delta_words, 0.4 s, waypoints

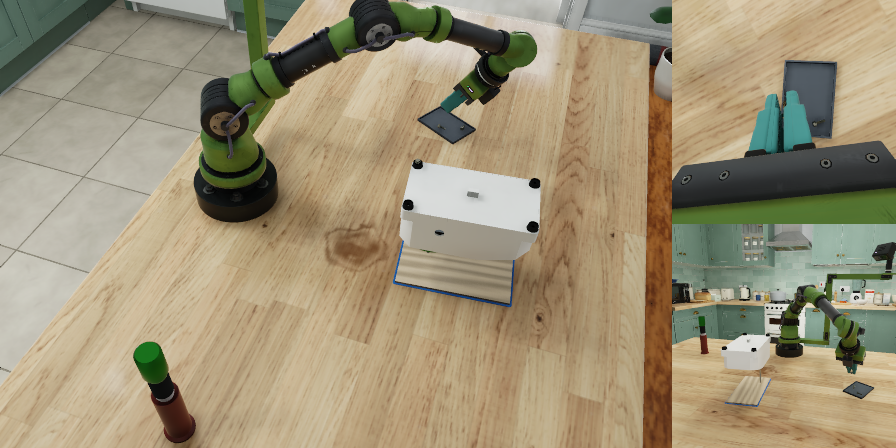R 254 817 1103, -44 83 33, 61 0 80, 8. Camera 904, 0 74 67, 100 0 0

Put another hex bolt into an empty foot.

R right 23 up 64 near 127 tipnear 17 cw 14 tipright 17 close 3
